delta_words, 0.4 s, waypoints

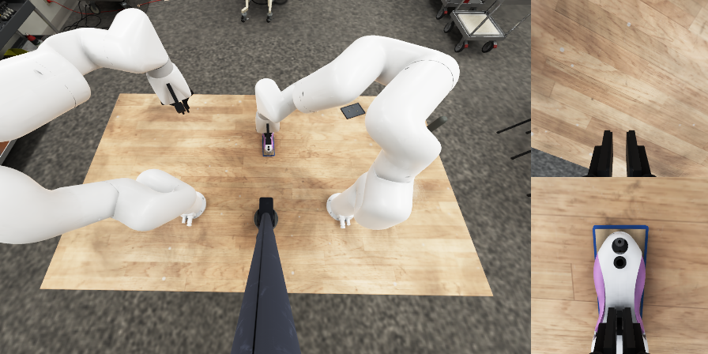R 12 707 494, 4 100 3, -100 4 -3, 5. L -310 521 486, 0 100 0, -89 0 -45, 12. Camera 782, 0 93 36, 100 0 0

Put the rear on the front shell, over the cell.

R left 2 down 1 away 1 tipnear 2 tipright 1 close 5 L right 0
